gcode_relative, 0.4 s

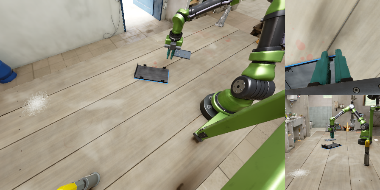R 415 0 85, 1 0 -100, -75 -66 0, 14. Camera 37 463 531, 43 -28 -85, -55 -84 0

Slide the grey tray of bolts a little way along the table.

G91 G1 X51.9 Y-71.9 Z-1.7 A0.3 B0.3 C-2.1 S14.1
